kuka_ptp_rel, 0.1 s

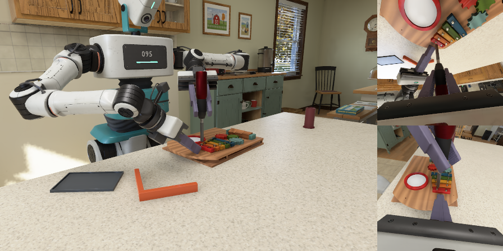R joints 59 42 -61 82 -70 66 -64, 526 -85 40, 2 77 -64, 100 -2 1, 0. L joints 85 27 -87 117 -141 62 -116, 528 -56 150, 66 -48 -58, 59 81 0, 29. Torso joints 249. Base. Camera 1026 -543 283, -73 63 -25, 66 75 -2

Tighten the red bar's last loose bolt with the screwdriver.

R: GRIP(4.2)
L: PTP_REL {A1 -0.07, A2 0.09, A3 -0.05, A4 0.07, A5 -0.11, A6 -0.05, A7 0.02}
L: GRIP(0.0)
